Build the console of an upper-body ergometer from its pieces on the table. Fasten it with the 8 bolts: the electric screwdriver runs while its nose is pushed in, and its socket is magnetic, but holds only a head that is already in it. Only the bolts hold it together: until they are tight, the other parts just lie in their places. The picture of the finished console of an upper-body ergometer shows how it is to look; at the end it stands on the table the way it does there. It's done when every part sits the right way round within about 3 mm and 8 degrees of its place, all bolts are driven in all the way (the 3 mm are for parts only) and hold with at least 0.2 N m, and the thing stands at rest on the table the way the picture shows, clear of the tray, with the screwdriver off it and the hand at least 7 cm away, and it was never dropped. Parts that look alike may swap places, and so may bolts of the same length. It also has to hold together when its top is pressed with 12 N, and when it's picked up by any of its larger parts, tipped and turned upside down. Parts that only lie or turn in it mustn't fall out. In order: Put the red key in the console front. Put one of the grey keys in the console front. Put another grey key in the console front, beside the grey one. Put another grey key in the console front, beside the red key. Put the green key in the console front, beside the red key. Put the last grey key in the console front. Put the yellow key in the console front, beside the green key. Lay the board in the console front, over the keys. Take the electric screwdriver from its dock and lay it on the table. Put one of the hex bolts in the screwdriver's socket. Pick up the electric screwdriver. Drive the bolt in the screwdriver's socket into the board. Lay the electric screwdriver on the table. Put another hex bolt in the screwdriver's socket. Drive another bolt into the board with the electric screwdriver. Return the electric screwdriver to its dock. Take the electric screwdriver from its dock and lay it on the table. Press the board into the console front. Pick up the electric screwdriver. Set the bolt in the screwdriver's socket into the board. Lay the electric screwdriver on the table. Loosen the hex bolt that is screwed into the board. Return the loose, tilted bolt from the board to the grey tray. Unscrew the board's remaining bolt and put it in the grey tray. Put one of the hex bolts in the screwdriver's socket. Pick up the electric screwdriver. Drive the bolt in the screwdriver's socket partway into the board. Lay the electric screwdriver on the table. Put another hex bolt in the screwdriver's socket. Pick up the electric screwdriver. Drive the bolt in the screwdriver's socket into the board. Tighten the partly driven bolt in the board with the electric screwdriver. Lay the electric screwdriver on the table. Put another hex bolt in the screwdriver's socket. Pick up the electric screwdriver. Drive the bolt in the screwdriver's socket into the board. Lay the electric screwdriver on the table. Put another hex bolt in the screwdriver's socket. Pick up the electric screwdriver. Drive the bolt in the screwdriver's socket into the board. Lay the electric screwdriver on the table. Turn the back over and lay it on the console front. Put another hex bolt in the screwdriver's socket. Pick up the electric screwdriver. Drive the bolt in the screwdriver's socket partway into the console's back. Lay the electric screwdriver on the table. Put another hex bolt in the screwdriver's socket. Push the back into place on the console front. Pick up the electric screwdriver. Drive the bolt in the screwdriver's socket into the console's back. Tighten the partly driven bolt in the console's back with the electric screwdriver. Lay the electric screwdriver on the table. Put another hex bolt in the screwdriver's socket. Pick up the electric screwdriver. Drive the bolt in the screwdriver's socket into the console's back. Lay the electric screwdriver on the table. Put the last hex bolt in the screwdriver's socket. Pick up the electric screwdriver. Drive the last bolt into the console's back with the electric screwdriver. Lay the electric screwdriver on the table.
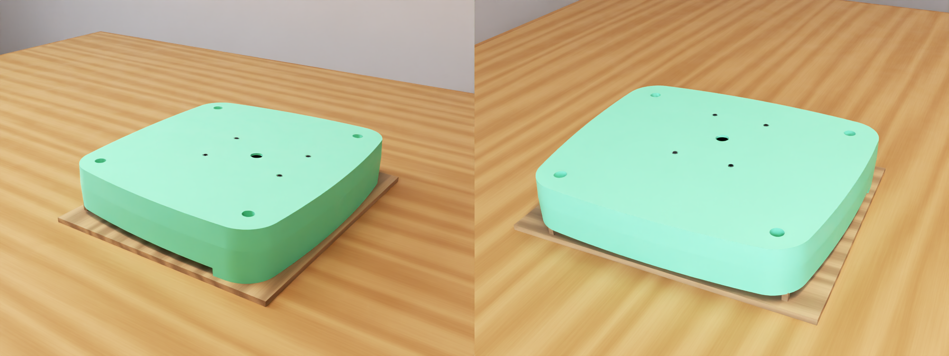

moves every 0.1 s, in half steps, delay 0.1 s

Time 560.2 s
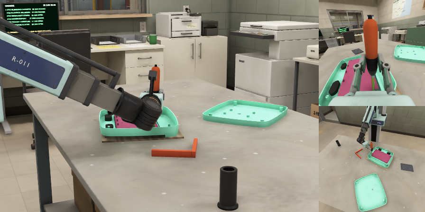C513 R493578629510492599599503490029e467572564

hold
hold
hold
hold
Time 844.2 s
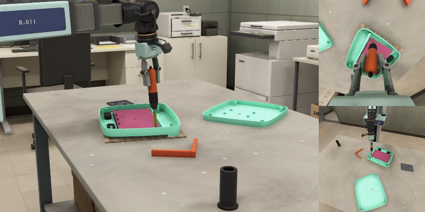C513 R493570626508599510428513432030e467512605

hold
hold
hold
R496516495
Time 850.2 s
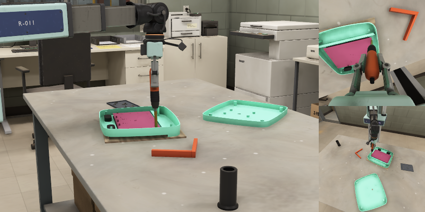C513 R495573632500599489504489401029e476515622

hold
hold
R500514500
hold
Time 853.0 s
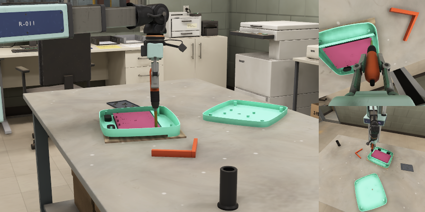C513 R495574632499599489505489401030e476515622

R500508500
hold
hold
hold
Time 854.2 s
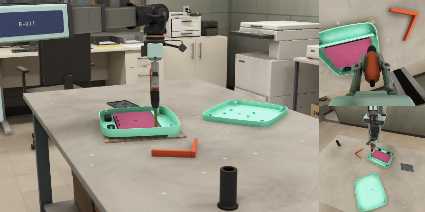C513 R495575633500599489505489401030e476516622

R500520506498498501500
R500522506498498501500
R499522509496498500500
R500524511497498499500
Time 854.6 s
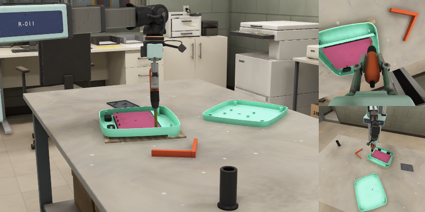C513 R495575633500599487505487401029e476516624

R500526511497498499500
R501524513
R501522514497498499500
R500524515
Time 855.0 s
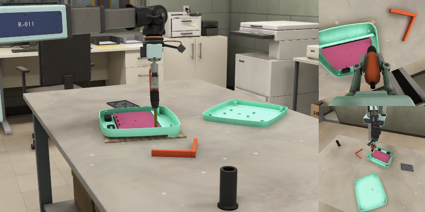C513 R494575634501599484506484402029e475517626

R500522515500496500500
R500522515499496498500
R500522517
R501522519499498498500
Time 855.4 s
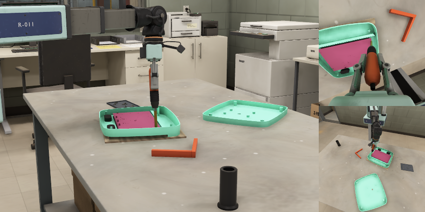C513 R494576635502598481508481402029e475518628

R501524519
R501522519500498500500
R500522517502498499500
R500522517
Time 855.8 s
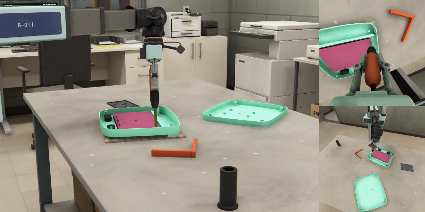C513 R494577635502598479508479402030e475518630

R500522515
R501522514
hold
hold
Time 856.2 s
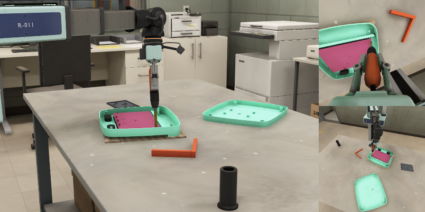C513 R494577635503598480508480402029e475519630

hold
R500520515
R500518515
R500518515
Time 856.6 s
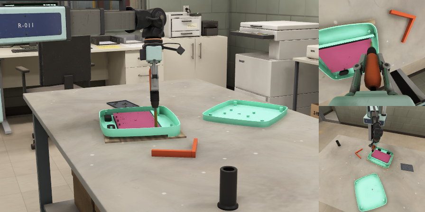C513 R494578635503598480508480402029e475519630

R500516517
hold
hold
R500514515
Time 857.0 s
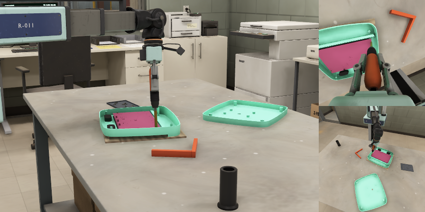C513 R494578635503598479508479403030e475519630

hold
hold
hold
hold
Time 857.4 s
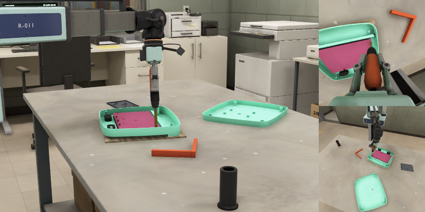C513 R494578635503598480508479402030e475520630

hold
hold
hold
R499510513
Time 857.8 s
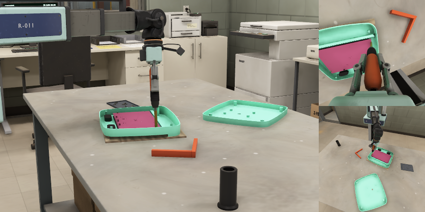C513 R494578636503598479508479403030e475520630

hold
R499512513
R499510513
R499512513
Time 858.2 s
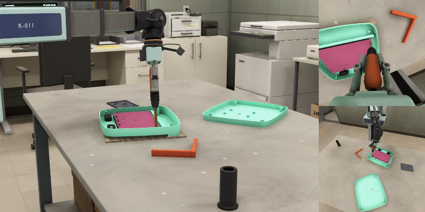C513 R494578636503598480508480402030e475520630

R499510513
hold
hold
hold
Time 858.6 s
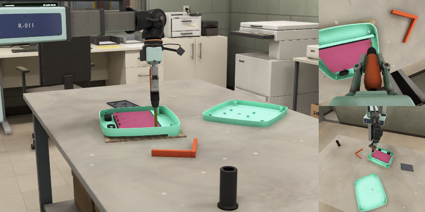C513 R494578636503598481508481402030e475520630

hold
hold
hold
hold
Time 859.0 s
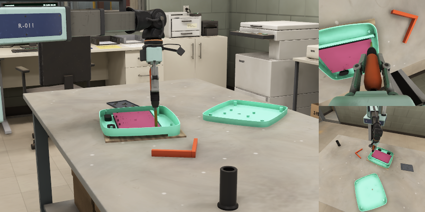C513 R494578636503598481508481402029e475520629

hold
hold
hold
hold
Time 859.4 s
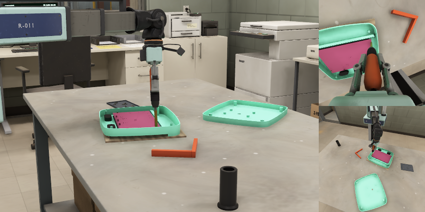C513 R495579636503598481508481402030e475520629

R498512511
R498518511498500501500
R497520514
R500520515496500501500
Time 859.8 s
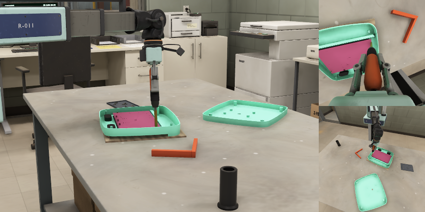C513 R494579636503598480508480402030e475520630

R500522515
R498520516496500500500
R498522516496500500500
R498522516496498500500
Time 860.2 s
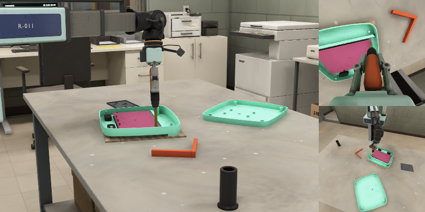C513 R494579637503598479508478403029e475521632

R498522516496498500500
R500524515494500500500
R500522515
R498524518494500500500
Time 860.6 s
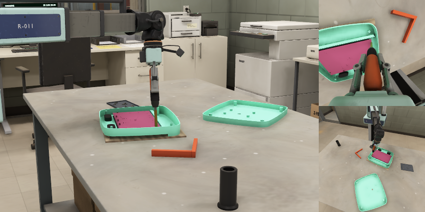C513 R494580637503597477508477403030e475521633

hold
hold
R500524515
hold
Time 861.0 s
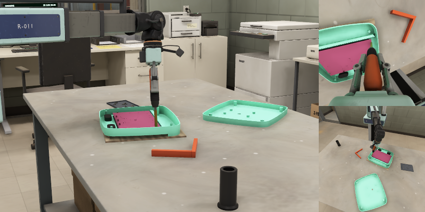C513 R494580638503597475508475403030e475521635

hold
hold
R499526513
hold
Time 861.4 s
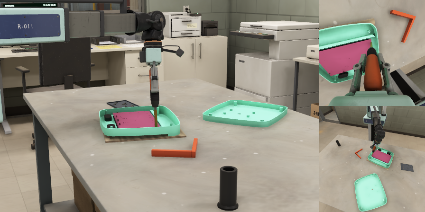C513 R494580638503597475508474404030e475522635

hold
hold
hold
hold
